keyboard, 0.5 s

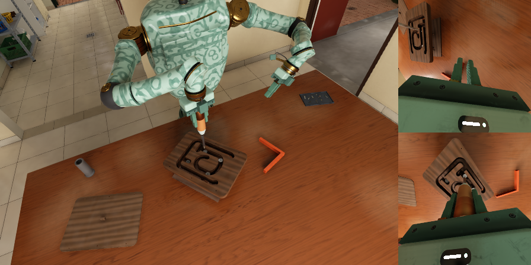R -61 570 553, 0 100 0, 85 0 52, 34. L 237 646 758, -56 81 -18, 59 54 60, 12. Base. Camera 840, -9 75 65, 99 11 0

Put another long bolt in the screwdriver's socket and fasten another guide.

R> x10 L> d72 f26 w44 k21 e43 l17
